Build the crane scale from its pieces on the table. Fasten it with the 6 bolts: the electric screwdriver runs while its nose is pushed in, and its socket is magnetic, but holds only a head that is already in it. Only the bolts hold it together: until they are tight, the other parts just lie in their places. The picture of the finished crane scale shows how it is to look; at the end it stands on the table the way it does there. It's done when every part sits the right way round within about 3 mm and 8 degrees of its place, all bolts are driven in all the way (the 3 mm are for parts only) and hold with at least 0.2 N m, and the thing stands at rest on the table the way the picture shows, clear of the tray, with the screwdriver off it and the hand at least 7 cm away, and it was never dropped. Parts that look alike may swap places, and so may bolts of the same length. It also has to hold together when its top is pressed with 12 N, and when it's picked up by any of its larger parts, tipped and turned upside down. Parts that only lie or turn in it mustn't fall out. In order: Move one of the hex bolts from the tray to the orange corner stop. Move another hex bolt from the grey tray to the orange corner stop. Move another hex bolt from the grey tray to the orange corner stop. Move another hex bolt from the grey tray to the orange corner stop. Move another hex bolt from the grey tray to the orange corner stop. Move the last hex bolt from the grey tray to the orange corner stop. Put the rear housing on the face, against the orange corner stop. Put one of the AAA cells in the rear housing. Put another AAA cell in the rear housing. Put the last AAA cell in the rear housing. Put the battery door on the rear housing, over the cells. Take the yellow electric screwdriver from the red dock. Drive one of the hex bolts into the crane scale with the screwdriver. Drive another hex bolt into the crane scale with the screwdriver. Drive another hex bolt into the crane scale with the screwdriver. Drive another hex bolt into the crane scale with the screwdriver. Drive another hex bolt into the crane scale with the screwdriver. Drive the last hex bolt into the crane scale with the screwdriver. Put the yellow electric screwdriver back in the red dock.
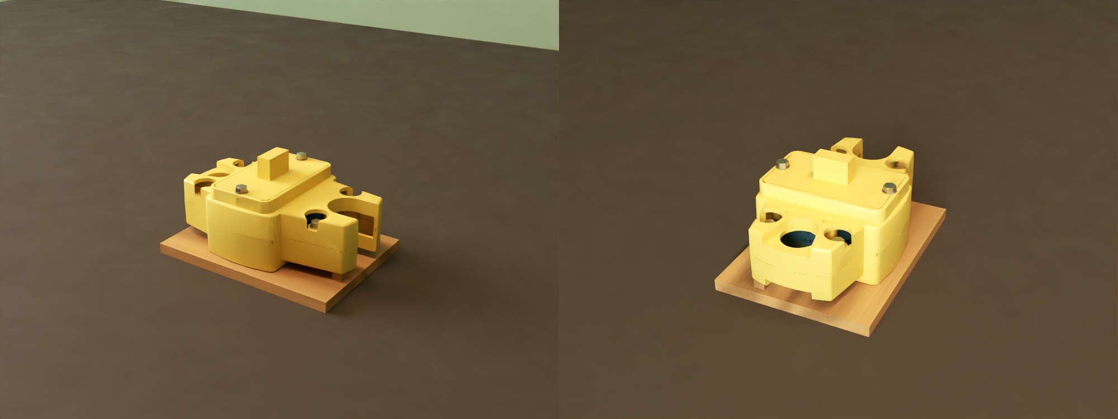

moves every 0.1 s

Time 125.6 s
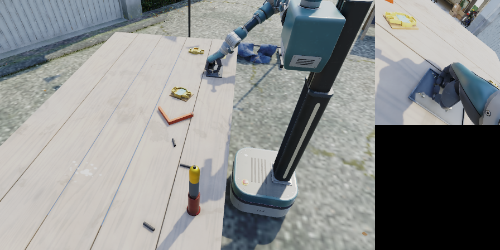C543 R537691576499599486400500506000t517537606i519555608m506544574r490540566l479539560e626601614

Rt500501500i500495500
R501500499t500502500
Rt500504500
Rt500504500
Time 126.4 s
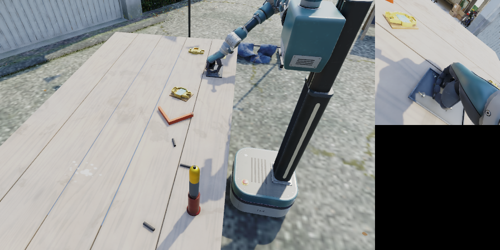C543 R538691576499599486400500506000t517539606i519552608m506544572r490540564l479539558e626601614

Ri500498499m500500498
R501500499
hold
R500501499r500501499
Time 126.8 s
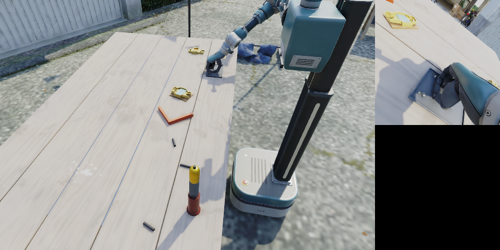C543 R538691576499599486400500506000t517539606i519552608m506544571r490540563l478540557e626601614

hold
hold
R501500499
hold
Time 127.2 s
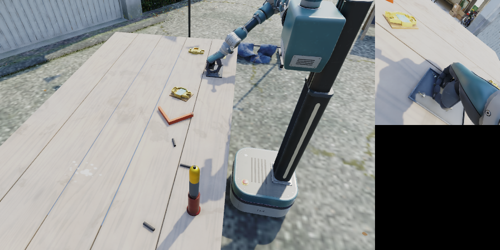C543 R538691576499599486400500506000t517538606i519552608m506544570r490541562l478540557e626601614

hold
hold
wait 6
R501499499
R501497499
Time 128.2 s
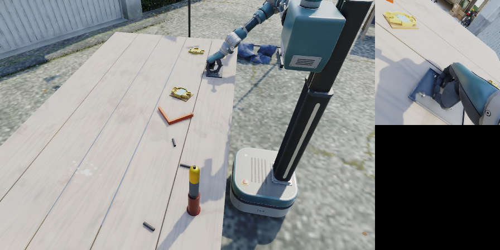C543 R538691576499599486400500506000t517538606i519552608m506544570r490541562l478540557e626601614

R501494499
R500490499
R500488498
R500487498
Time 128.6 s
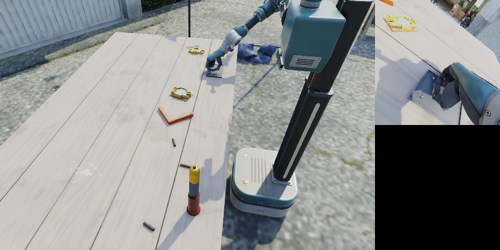C543 R538687576499599486400500506000t517538606i519552608m506544570r490541562l478540557e626599614

R500489499
R500492499
R500495499
hold
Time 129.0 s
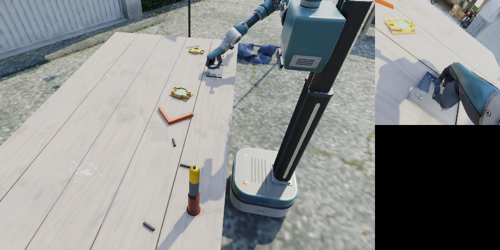C543 R537684576499599486400500506000t517538606i519552608m506544570r490541562l478540557e627597615

hold
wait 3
R501499499i500499500
hold
hold
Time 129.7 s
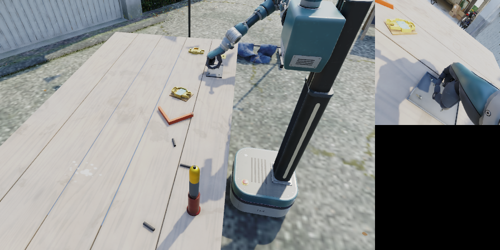C543 R537684576499599486400500506000t517538606i519552608m506544570r490541562l478540557e627597615

Ri500498499
hold
hold
hold
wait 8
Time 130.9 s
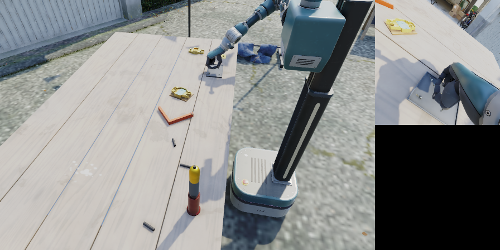C543 R537684576499599486400500506000t517539606i519551608m506544570r490541562l478540557e627597615

Rt501501499
R500499498
R498498492501499500500
R496495484502498500500
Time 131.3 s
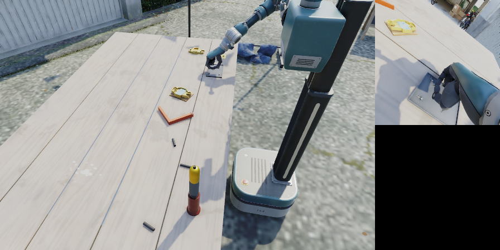C543 R537684575499599487400500505000t518538606i519551608m506544570r490541562l478540557e627597615

R492491471503496500500
R488487462503494500500
R483485454504493499500
R481484451505492499500
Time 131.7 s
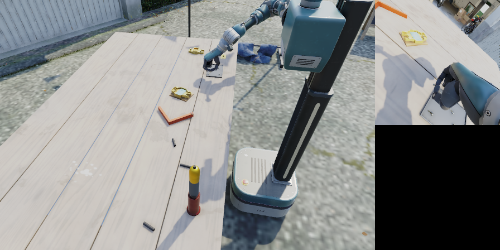C543 R531679560501600492400501497000t518538606i519551608m506544570r490541562l478540557e621606613

R479484448505492499500
R479485448505492500500
R479489447505492500500e454533480
R480493447505492500500
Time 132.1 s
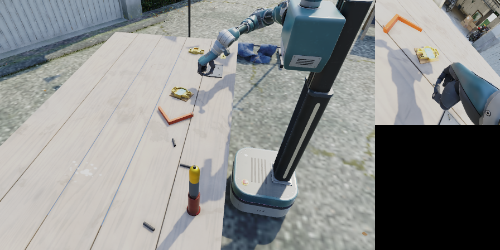C543 R523674539502600499401502486000t518538606i519551608m506544570r490541562l478540557e604621607

R480496447505492500500
R481498447504492501500
R482499446504491501500
R484501446505491501500e455518463
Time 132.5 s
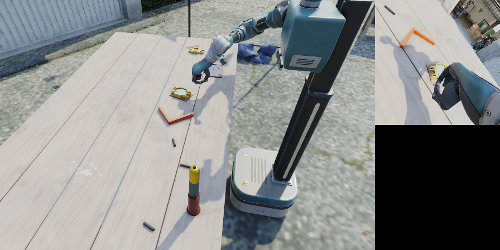C543 R515673518502600505403503474000t518538606i519551608m506544570r490541562l478540557e585632594

R482501445505492501500
R481500446505492501500
R481502446505492501500
R483505446505492501500e465504455
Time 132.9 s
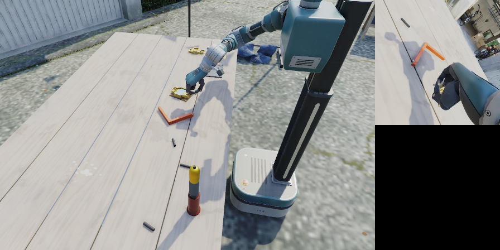C543 R507674497500599512407504464000t518538606i519551608m506544570r490541562l478540557e568637577

R483508445504492501500
R482508446504492502500t499502499
R485511454503493501500
R489512464503495501500
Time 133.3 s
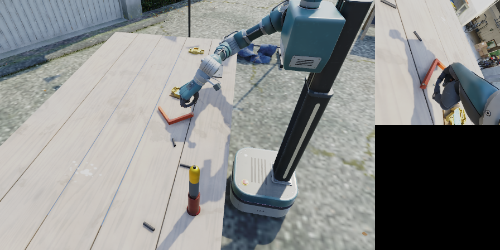C543 R500678478498598518411506455000t517538606i519551608m506544570r490541562l478540557e557638558

R493511479501497501500
R497508490
R499505498
hold
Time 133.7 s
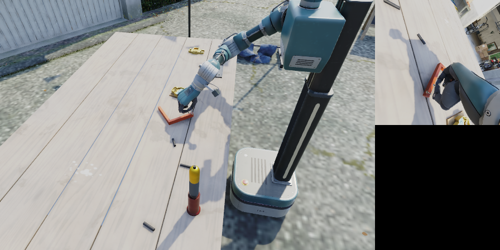C543 R498681474497598518412505453000t517538606i519551608m506544570r490541562l478540557e555639553

R501500499
Rt501501500
hold
hold
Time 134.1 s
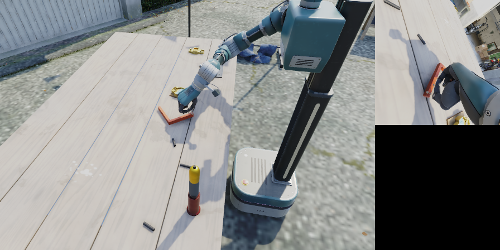C543 R499681474496598518412505453000t518538606i519551608m506544570r490541562l478540557e555639553

Rt500502499
hold
hold
hold
hold
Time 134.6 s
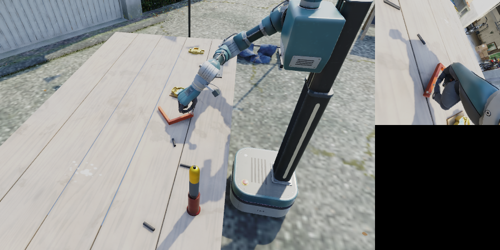C543 R499681474496598518412505453000t518538606i519551608m506544570r490541562l478540557e555639553

hold
R500500499501500500500
hold
hold
hold
R501499499
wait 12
R501500500
